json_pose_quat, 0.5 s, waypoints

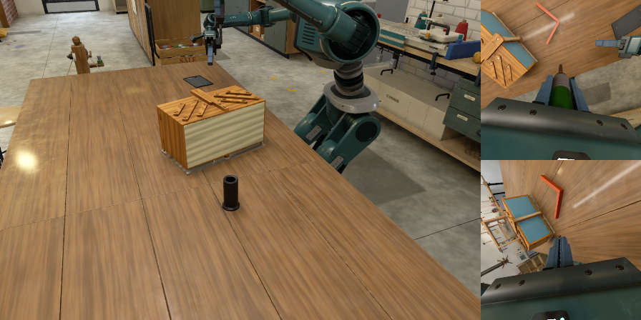R 470 -218 923, 8 78 -62, -5 -62 -78, 2. L 432 -60 1152, 0 0 -100, -34 -94 0, 31. Base. Camera 506 1301 1373, -9 -84 -53, -99 11 0
{"right": {"position": [0.470, -0.218, 0.923], "rotation": [0.435, -0.899, 0.039, -0.025], "gripper": 0.002}, "left": {"position": [0.432, -0.060, 1.152], "rotation": [0.000, -0.985, 0.172, -0.001], "gripper": 0.031}, "base": [0.000, 0.000, 0.000]}

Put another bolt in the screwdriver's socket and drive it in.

{"right": {"position": [0.456, -0.163, 0.951], "rotation": [0.496, -0.806, -0.247, -0.209], "gripper": 0.000}, "left": {"position": [0.432, -0.061, 1.153], "rotation": [0.001, -0.985, 0.172, -0.001], "gripper": 0.001}}
